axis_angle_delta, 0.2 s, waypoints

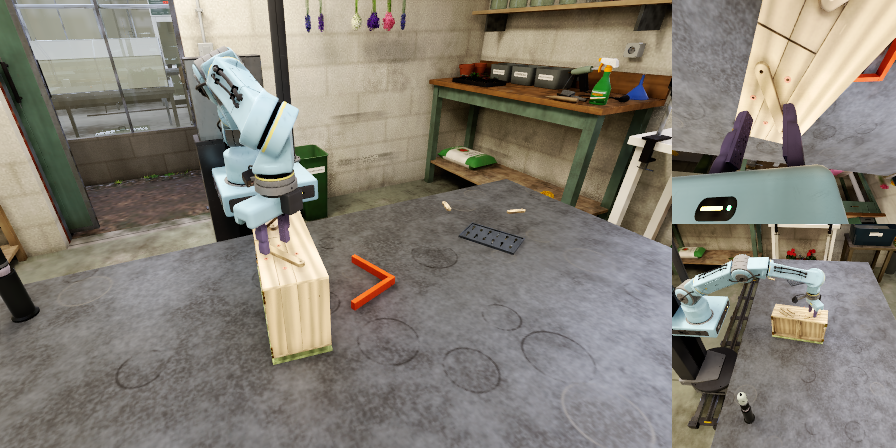R 733 -62 203, 0 1 -100, -49 87 0, 37. Base. Camera 1272 -188 521, -81 34 -48, 40 91 -2

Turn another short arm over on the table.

position: -1.4 2.5 0.9; rotation: -0.10 0.17 0.98 5.6; gripper: 4.6
